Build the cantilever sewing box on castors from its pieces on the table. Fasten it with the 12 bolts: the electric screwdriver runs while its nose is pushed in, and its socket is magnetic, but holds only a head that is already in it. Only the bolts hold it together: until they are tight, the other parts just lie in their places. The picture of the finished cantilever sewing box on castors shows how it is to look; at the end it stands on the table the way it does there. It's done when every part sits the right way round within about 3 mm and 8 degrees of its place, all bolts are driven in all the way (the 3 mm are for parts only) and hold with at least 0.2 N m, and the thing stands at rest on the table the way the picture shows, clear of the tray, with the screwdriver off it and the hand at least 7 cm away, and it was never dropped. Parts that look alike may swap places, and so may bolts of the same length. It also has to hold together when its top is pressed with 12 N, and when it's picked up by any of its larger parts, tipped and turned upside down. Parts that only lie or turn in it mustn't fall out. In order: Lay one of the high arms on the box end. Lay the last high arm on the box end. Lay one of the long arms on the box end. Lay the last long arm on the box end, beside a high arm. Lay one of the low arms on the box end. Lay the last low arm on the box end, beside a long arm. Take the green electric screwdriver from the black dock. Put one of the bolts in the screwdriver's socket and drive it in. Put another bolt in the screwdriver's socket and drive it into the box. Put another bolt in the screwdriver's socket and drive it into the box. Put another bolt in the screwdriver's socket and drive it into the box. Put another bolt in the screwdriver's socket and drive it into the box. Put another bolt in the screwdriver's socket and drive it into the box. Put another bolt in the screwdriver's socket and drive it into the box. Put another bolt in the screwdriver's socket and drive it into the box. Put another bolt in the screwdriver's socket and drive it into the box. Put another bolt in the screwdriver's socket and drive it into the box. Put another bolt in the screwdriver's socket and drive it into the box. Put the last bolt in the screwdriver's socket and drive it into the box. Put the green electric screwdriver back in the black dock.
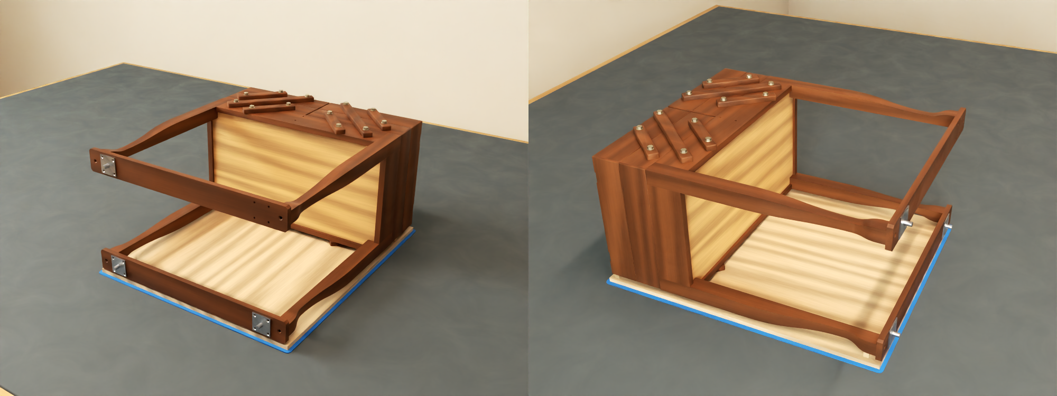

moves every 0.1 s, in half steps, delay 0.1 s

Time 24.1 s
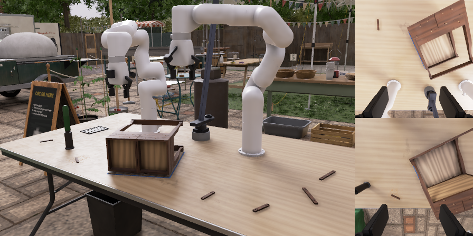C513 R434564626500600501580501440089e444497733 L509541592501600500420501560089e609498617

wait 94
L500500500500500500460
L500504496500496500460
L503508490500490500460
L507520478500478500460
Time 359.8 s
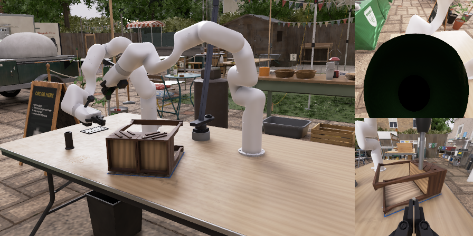C513 R410596631580518442441500419002e418507718 L423555619442565550566501575029e559503614

R547484449494502492500
R536492468
R523496483
hold
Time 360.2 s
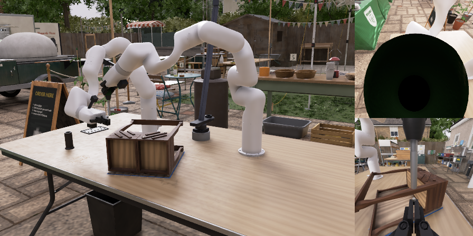C513 R419594622580511441441500420002e417509715 L423555619442565550566501575029e559503614

R504500498
hold
hold
hold
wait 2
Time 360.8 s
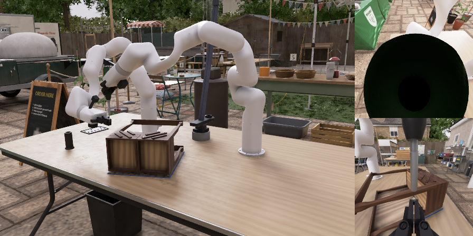C513 R420594621580512441441500420002e417508715 L423555619442565550566501575029e559503614

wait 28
L500502500
L498510502
L498518502
L498520502
R500498500 L500516500
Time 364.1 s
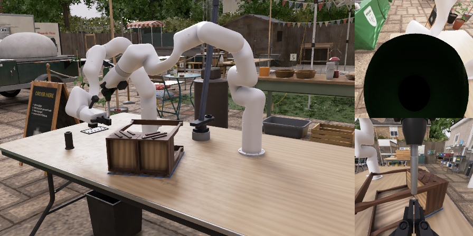C513 R420594621580512441441500420002e417508715 L423558619443565550566501575029e558504613

L500512500
L502508500
hold
L502504500
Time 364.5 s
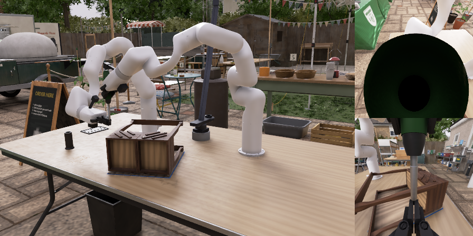C513 R420594621580512441440500420002e418508715 L422560619442564550566501575029e558504613

L500504500
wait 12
L500506500
L500510502
L500514502
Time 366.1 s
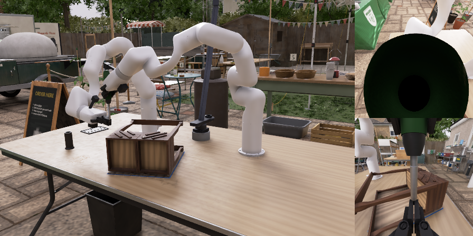C513 R420594621580512441441500420002e418508715 L423560619442564550566501575029e558504613

L500516502
L500516502
hold
L500506502
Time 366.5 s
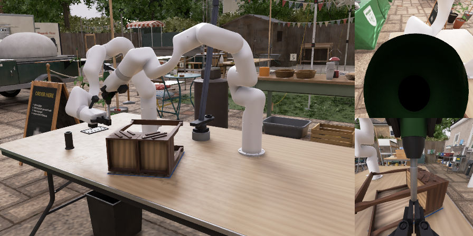C513 R420594621580512441441500420002e418508715 L423561619442565550566501575029e558504613

L500498502
L498494502
hold
hold
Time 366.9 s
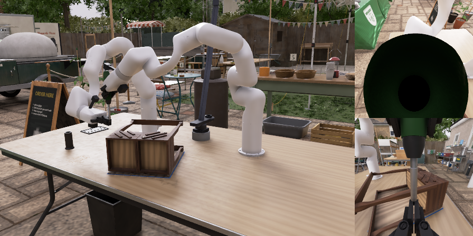C513 R420594621580512441441500420002e418508715 L423560619442565550566501575029e558504613

hold
L500500502
hold
hold
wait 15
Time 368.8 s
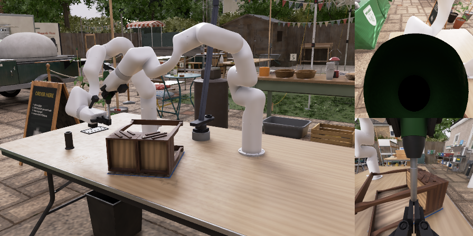C513 R420594621580512441441500420002e418508715 L422560619443565550566501575029e558504613

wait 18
R500500500500500500514
R500500500500500500507
hold
hold
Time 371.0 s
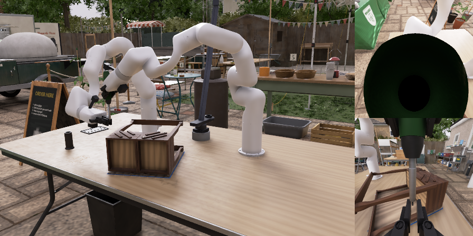C513 R420594621580512441441500420016e418508715 L423561620443565550566500575029e558504613

R498500502 L500492498
R487500509 L500480500
R473502522502500500500 L506470494500498502500
R456504539504500502500 L521470483
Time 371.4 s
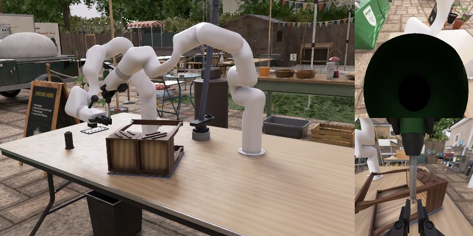C513 R418594623580512441441500420013e418508715 L422559620442564550566501575029e558504613

R447506557508500508500 L542480466500498500500
R443512579515500517503 L565488448500496500500
R448518593523500523500 L582494435500496500500
R456522600527500526500 L588500435500496500500
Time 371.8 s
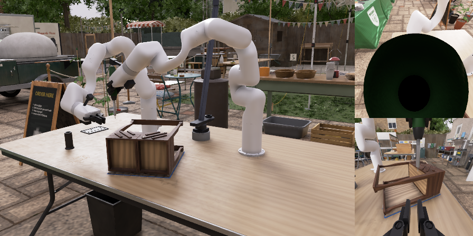C513 R407595636578523442440502420013e419507718 L433555612440564548564502577029e566500615

R458522606528500530497 L594502431500496500500
R460522602528500530500 L596498431500496500500
R458522602530500532500 L598500430502496498500
R456522604530500532500 L594500429502496498500
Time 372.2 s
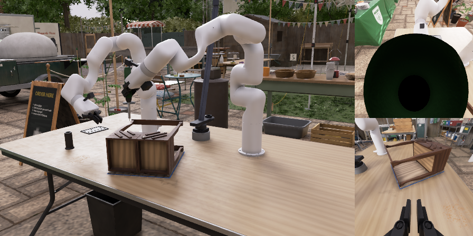C513 R399600657570549448438505421012e430501721 L452555598438564546561502579029e578497620

R456520604530500532500 L594500427500496498500
R456522606528502530500 L594500429500496500500
R456522602528502532500 L594498431500496500500
R456522602528502532500 L592500431500496498500
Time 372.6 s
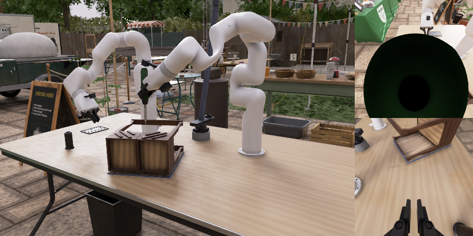C513 R390604679557572459436507423012e440498722 L471555583437564544558502581029e587496624

R454520603530502532500 L586504437500496498500
R456522604530502532500 L567516450502496498500
R456520602528502534500 L544524469
R456518604528504534500 L521530483500500500500
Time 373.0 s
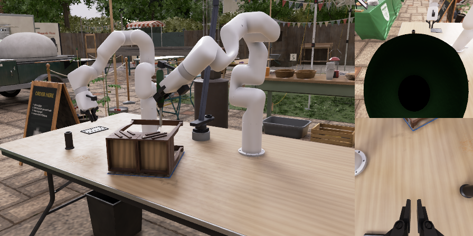C513 R380608700538589475433508426012e447496722 L487557572436564542556501583029e592495627

R456518604528504534500 L506528494
R456520602528502532500
R456520604526502532500
R456518604526504534500 L500498500
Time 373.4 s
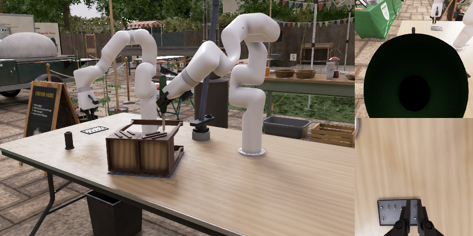C513 R372611719519598490430506429012e453496722 L489562570436564542556501583029e591495626

R458520598526504534500
R459522592524504531500
R467532576520502527500
R477546553515502519500
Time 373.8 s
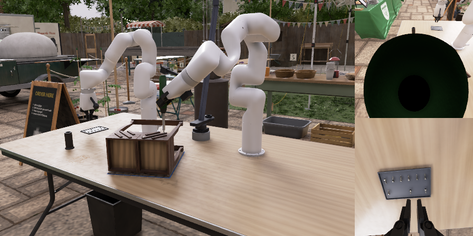C513 R362615742495600508427502432012e452496724 L489562570436564542556502583029e591495626

R488554525509500511500
R495546512
R498530502
R498514498500500502500
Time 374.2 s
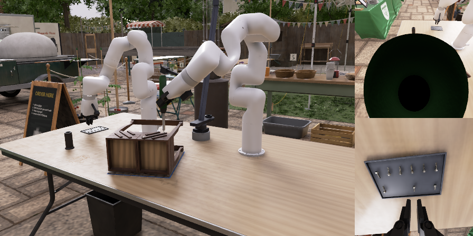C513 R360625748488598514427501432012e444497727 L489562570436564542556502583029e591495626

hold
hold
hold
R500500500
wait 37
L500502500
L500506500
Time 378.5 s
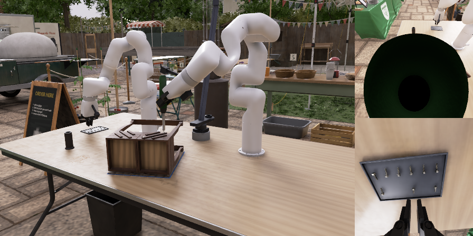C513 R360626747488598514427500432012e442497728 L489562570436564542556501583029e591495626

L500510500
L500510500
L500510500
L500510500
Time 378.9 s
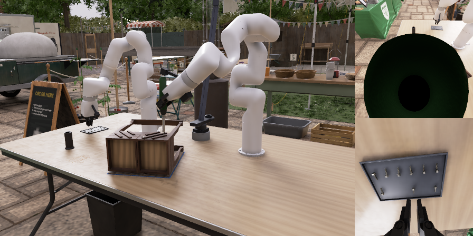C513 R360626747488598514427500432012e442497728 L488564570436564542556502583029e591495625

L500508500
L500510500
L500510500
L502512500
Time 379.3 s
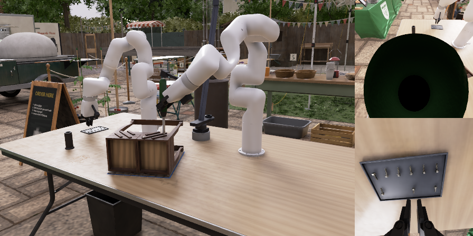C513 R360626747488598514427500432012e442497728 L488566570436564542556501583029e590495625

L502514502
hold
L500510502
hold
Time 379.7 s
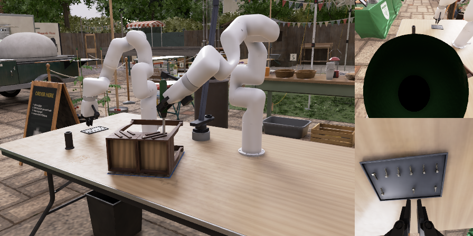C513 R360626747488598514427500432012e442497728 L489566570435564542556502583029e590495625

L500512502
L500512502
hold
L500512502
